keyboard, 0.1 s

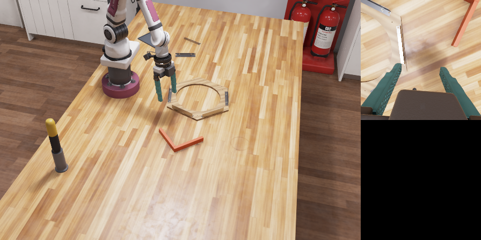R -32 991 1273, 11 99 -11, -69 0 -73, 70. Camera 1107, 1 66 75, 100 -2 0

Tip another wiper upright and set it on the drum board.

> d12 f3 w20 q4
